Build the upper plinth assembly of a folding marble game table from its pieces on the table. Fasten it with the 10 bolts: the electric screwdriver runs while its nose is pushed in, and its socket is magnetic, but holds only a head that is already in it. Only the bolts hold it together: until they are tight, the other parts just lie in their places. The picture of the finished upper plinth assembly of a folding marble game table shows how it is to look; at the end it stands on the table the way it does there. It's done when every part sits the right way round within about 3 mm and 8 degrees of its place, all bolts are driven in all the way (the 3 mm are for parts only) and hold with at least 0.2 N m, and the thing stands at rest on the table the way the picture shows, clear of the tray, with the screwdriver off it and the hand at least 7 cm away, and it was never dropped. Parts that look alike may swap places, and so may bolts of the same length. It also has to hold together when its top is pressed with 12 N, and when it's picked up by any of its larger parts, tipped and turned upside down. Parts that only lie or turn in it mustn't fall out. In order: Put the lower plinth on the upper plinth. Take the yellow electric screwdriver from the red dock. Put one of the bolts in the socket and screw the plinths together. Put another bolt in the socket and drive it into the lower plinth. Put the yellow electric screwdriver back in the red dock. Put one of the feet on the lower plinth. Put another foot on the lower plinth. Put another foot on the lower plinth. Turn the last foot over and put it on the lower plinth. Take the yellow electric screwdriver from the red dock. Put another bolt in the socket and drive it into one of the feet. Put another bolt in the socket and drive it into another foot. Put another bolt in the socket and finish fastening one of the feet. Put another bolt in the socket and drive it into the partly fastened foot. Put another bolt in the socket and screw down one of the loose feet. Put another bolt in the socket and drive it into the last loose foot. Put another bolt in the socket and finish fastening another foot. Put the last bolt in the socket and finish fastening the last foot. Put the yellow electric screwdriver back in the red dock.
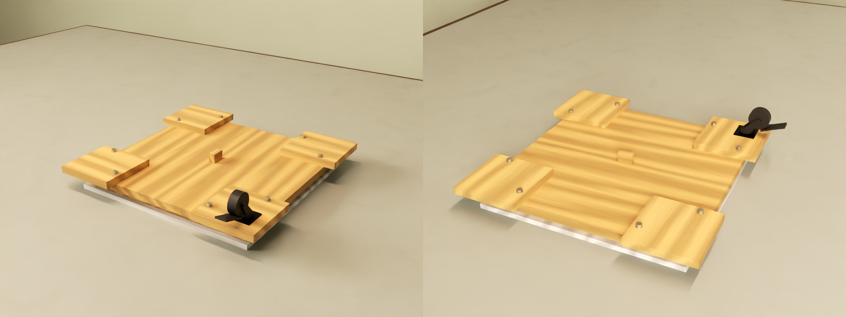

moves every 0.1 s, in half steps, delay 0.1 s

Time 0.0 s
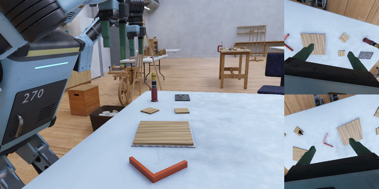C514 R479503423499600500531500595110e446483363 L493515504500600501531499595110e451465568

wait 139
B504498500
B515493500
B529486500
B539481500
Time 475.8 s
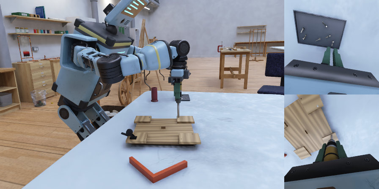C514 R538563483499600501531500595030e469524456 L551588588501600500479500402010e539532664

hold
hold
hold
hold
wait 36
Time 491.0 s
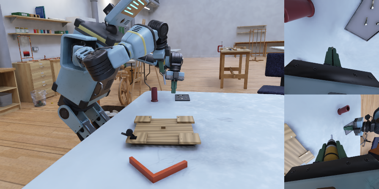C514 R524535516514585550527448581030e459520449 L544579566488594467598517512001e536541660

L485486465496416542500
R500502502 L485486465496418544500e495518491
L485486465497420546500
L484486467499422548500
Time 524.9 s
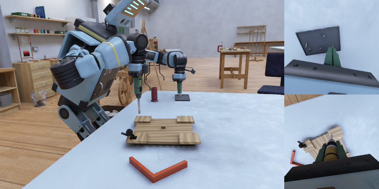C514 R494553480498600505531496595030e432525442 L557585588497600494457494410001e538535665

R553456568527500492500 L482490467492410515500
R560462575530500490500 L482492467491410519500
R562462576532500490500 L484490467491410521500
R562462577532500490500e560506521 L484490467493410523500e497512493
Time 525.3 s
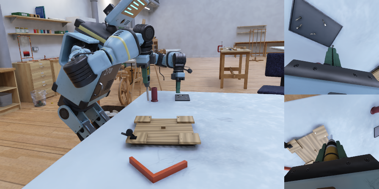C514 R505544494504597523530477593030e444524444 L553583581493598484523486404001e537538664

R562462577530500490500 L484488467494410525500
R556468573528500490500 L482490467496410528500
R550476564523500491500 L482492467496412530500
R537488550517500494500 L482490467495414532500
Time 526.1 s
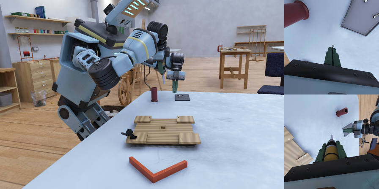C514 R524535518513585552526447581030e463529453 L546578567487592463599514500001e534547660

L482488467500418544500
L482488467499420546500
L482488467501420549500
L482488467503422551500
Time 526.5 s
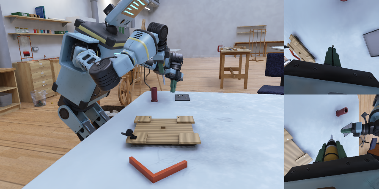C514 R524536519513585552526447581030e463529453 L542576560483587453572543554001e533551657

L482490469503424551500
L482490469503426553500e490520488
L482488469502426557500
L482486469504428559500
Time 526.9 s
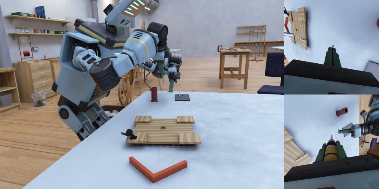C514 R524536519513585552526447581030e463529453 L538573553481581444512558580001e531555654

L484488469505430561500
L484490469505432561500
L484490469507432564500
L482486469507436564500
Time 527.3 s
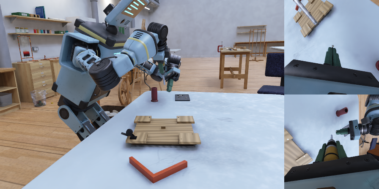C514 R524536519513585552526447581030e463529453 L535570546478573436446546571001e528561650

L484484469506442559500
L486484472505452549500
L489484476503464537500
L494486483501478522500
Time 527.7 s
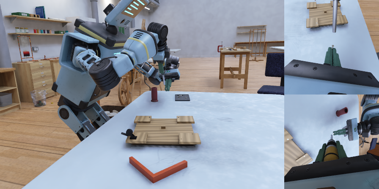C514 R524536519513585552526447581030e463529453 L531567539477566429409511540001e524566645

L495490489501490510500
L499494496
hold
L500500502500500500500
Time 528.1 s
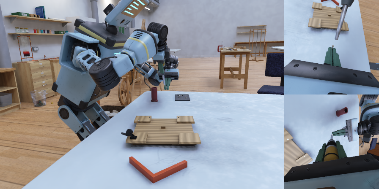C514 R524536519513585552526447581030e463529453 L530565537477564427405501530001e523567642

hold
L500500500
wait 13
R504502503
R509510509
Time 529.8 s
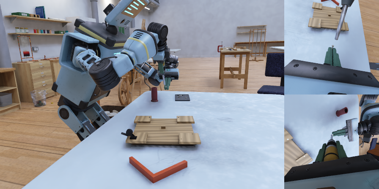C514 R524536519513585552526447581030e463529453 L530565537477564427405501530001e523567642

R510516516
R508514513
R505508509
hold
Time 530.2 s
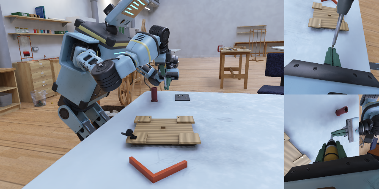C514 R526539522513585551526447581030e464531454 L530565537477564427405501530001e523567642

hold
R500498500
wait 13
R500502502
R501508506
R501510506
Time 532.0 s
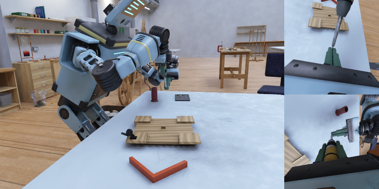C514 R526540522513585552526447581030e465531454 L530565537477564427405501530001e523567642

R501510506
R501510506
R501508506 L498494498
hold
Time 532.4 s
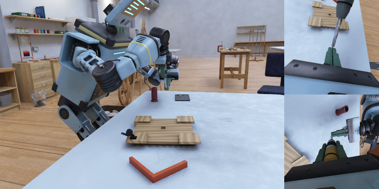C514 R526541523513585551526447581030e465532455 L531566537477565427405500530001e523567642

R501506506
hold
R501508504
R499508504
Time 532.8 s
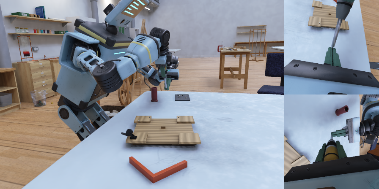C514 R527541523513585551526447581030e465532455 L531566537477565428405500530001e523567642

R499508504
R499508506
R501508506
hold
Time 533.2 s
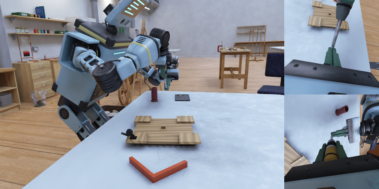C514 R527542524513585552526447581030e465532455 L531566537477565428405500530001e523567642

R501508504
R499508504
R499508504
hold
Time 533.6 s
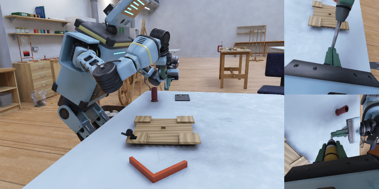C514 R527542524513585552526447581030e465533455 L531566537477565428405500530001e523567642

hold
hold
hold
Re508526513
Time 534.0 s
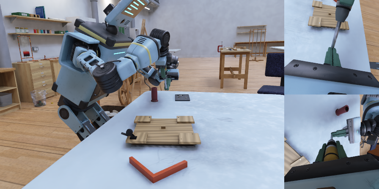C514 R527542524513585551526447581030e465533455 L531566537477565428405500530001e523567642

hold
R500500502
R500494500 L499492496498500500514
R500496500502500500500 L497494495498500500509
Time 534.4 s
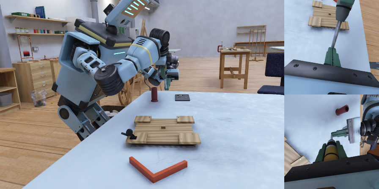C514 R527542523513585551526447581030e466535456 L531566537477565428405500530001e523567642

hold
hold
L500496498
R500496500
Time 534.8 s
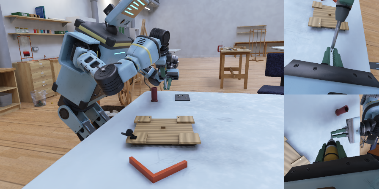C514 R527542523513585552526447580030e466535456 L530565537477565427405500530010e523567642

R499492492 L502496502
R503488480498502502500 L503494508
R509488465491504505500 L507492519502502498500
R518492446487506508500 L519494535507504495500e514480526
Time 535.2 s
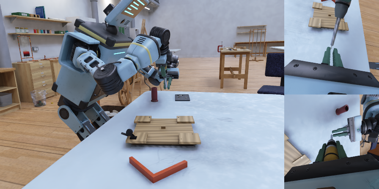C514 R527540521513585551528448581030e466534456 L531564538477565427405501530009e524566642

R526498431482508510500 L533500553514506490505
R534506416476510513500e507458495 L547514569521510483500
R539514409472512514500e507438491 L555524579527514478500
R544514403472514514500e509434493 L563530584534518477500
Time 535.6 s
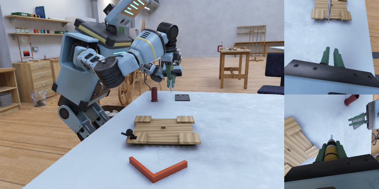C514 R533541505508593537536463586030e467528455 L539565550480575437407506536014e527561649

R544514403470516512500e514442502 L566534586536520477500
R544512403470516510500e521450511 L568534587536522477500
R544514407470514510500e522454515 L566534586538522477503
R538524421475512508500 L566536588539522479500
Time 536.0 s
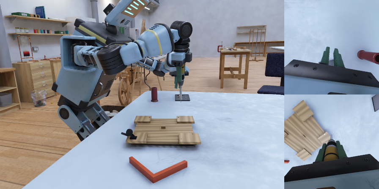C514 R543544484502599516549485586030e470515456 L553573569487591461415510552014e532552656

R529530437479510507500 L566536590539522479495
R520532458485506504500 L562536588535522483500
R512530475492504503500 L553538578532520486500
R503526490 L544538561526514490500
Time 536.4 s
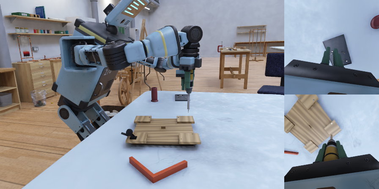C514 R548550472498600503554499584030e475512459 L567581588496599489426505567012e535546660

R502518498 L533536541517510492500
R500510502 L517530521509506495500
L505522507
hold
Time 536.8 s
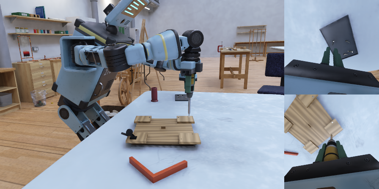C514 R548554472497600502555500584030e475514459 L573588596500600500431500572012e535545662

L500502498
hold
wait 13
R500500500
R500508498
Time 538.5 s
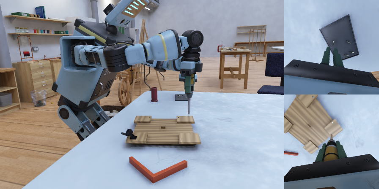C514 R548554472497600502555500584030e475514459 L573588595500600500431500572012e535545662

R501516496
R501514496
R500508498
hold
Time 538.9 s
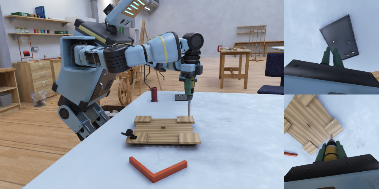C514 R548557471497600502555500584030e475515459 L573588595500600500431500572012e535545662

hold
hold
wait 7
R500500498
hold
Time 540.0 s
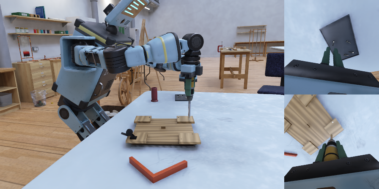C514 R548557471497600502555500584030e475515459 L573588595500600500431500572012e535545662

hold
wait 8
R500500500
R500502500
R500502500
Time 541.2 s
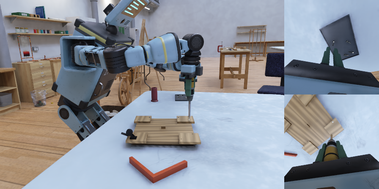C514 R549557471497600502555500584030e475516459 L573588595500600500431500572012e535545662

R500502500
R500502500
R500502500
R500502500
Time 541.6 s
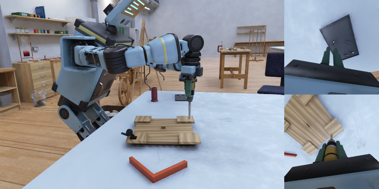C514 R549558471497600502555500584030e475516459 L573588595500600500431500572012e535545662

R500502502
R500502502
R500502500
R500502500
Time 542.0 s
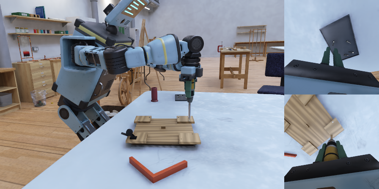C514 R549559471497600502555500584030e475516459 L573588595500600500431500572012e535545662

R500502500
hold
hold
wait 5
R500498500500500498500
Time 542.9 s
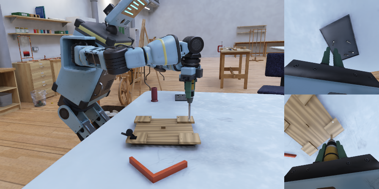C514 R549560471497600502555500584030e475517459 L573588595500600500431500572012e535545662

hold
R500502500
R500508502
R500512502
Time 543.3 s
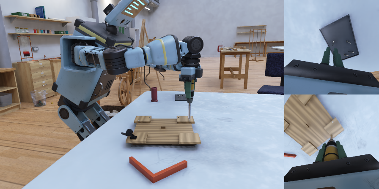C514 R549560471498600502555500584030e475517459 L573588595500600500431500572012e535545662

R500512500
R500512500
R500512500
hold
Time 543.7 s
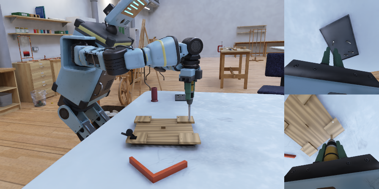C514 R548561471498600502555500583030e474517459 L573588595500600500431500572012e535545662

hold
hold
R502510500
hold
